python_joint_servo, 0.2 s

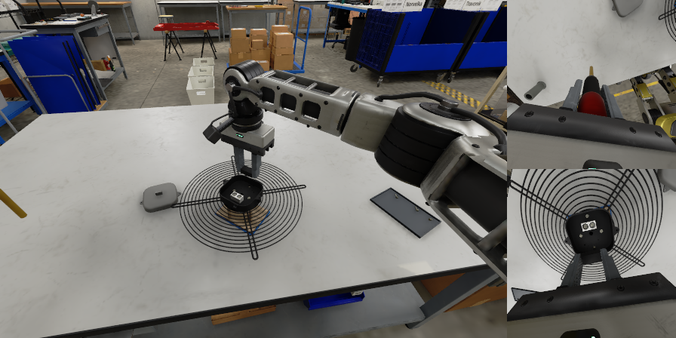R joints 86 0 -83 54 -97 93 -93, 534 14 904, 0 -2 -100, 55 83 -1, 34. L joints 101 77 -77 95 -86 113 -7, 392 442 1044, 1 0 -100, -44 -90 0, 35. Torso joints 363. Base. Head 0 40. Camera 125 0 1246, 77 0 -64, 0 -100 0
right.servo_j([1.504, 0.003, -1.455, 0.946, -1.699, 1.630, -1.620])
right.gripper.move(0.034)
left.servo_j([1.755, 1.343, -1.338, 1.650, -1.494, 1.970, -0.122])
left.gripper.move(0.035)
torso.move(0.363)
base.move(0.000, 0.000, 0.000)
head.move(0.000, 0.697)

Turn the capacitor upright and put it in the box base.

right.servo_j([1.503, -0.008, -1.453, 0.927, -1.697, 1.624, -1.630])
right.gripper.move(0.025)
left.servo_j([1.757, 1.342, -1.336, 1.650, -1.493, 1.972, -0.121])
left.gripper.move(0.025)
head.move(-0.002, 0.697)
